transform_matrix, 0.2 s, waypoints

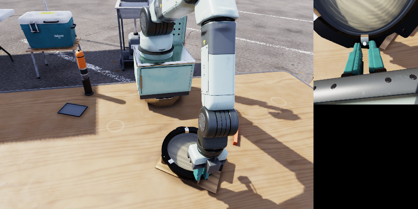R 521 18 67, -1 0 -100, -3 100 0, 16. Camera 814 -186 591, -77 16 -62, 18 98 2
matrix: -0.999 -0.034 -0.009 0.521 -0.034 0.999 -0.002 0.018 0.009 -0.002 -1.000 0.067; gripper: 0.016

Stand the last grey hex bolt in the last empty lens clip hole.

matrix: -0.998 -0.034 0.054 0.520 -0.034 0.999 0.006 0.019 -0.054 0.004 -0.999 0.067
